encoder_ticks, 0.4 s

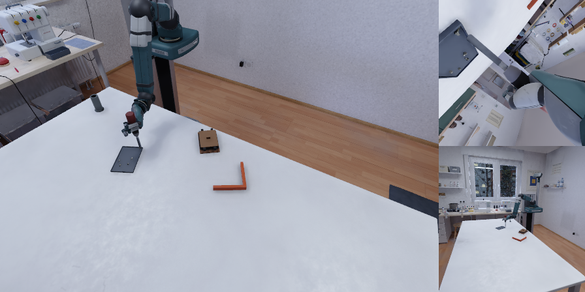R joints 70 63 100 -76 -86, 268 -660 148, -29 -96 -1, 95 -29 9, 0, tips 35 64 103, 21 39 66, 6 39 65. Torso joints 641. Base. Camera 942 -1101 780, -31 63 -71, 89 46 2
2843,2763,3190,1186,1073,0,35,64,103,21,39,66,6,39,65,641,0,0,2048

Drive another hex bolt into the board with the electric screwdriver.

2840,2760,3191,1189,1075,0,34,66,102,22,48,58,6,48,59,641,0,0,2048
